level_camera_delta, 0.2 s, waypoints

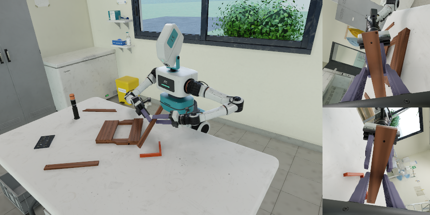R -99 730 1302, 45 21 -87, -34 -86 -39, 35. L -65 716 1303, -91 17 38, 33 85 40, 50. Base. Camera 875, -2 44 90, 100 4 0

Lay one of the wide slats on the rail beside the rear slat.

R500500500500500500485 L500500500500500500520 B500500500
